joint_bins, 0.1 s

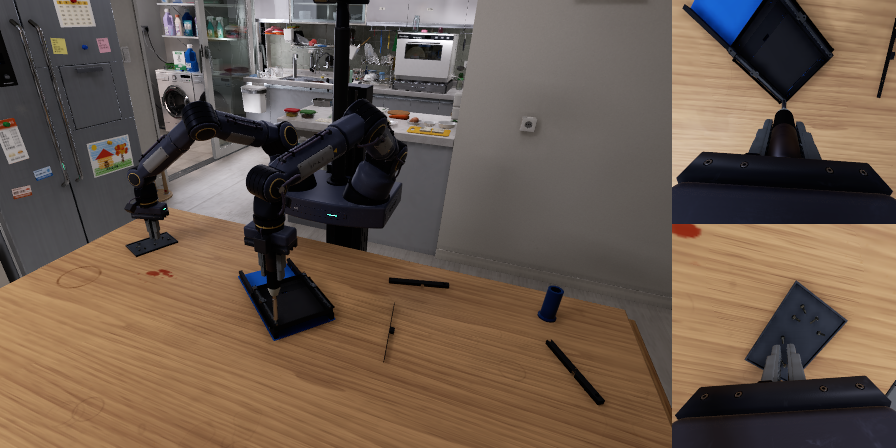R joints 7 66 -67 86 60 51 82, 402 -526 38, 0 0 -100, 28 -96 0, 8. L joints -9 63 9 49 -29 75 22, 638 94 198, -1 0 -100, 1 100 0, 32. Torso joints 552. Base. Camera 1301 503 723, -83 -32 -46, -37 93 3

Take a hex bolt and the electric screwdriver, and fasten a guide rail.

128 128 128 128 128 128 128 21 128 128 128 128 128 128 128 0 128 128 128 128
